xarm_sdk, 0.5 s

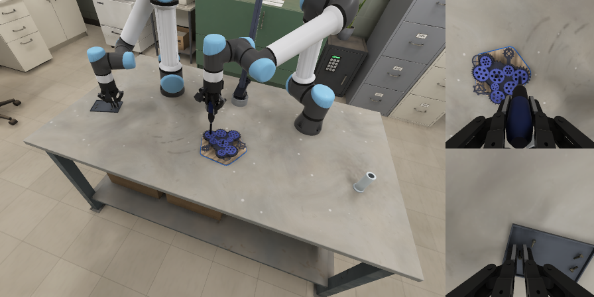R 342 -624 29, 0 0 -100, 57 -82 0, 8. L 371 -50 203, -1 0 -100, -34 -94 0, 30. Camera 1088 195 796, -65 -16 -75, -32 95 7
right.set_servo_cartesian([341.9, -623.9, 29.0, 179.8, 0.1, 34.7])
right.set_gripper_position(80)
left.set_servo_cartesian([371.2, -50.0, 202.6, -179.9, 0.4, -20.1])
left.set_gripper_position(296)

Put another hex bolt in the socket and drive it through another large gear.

right.set_gripper_position(89)
left.set_servo_cartesian([370.2, -49.2, 199.5, -180.1, 0.1, -20.1])
left.set_gripper_position(199)
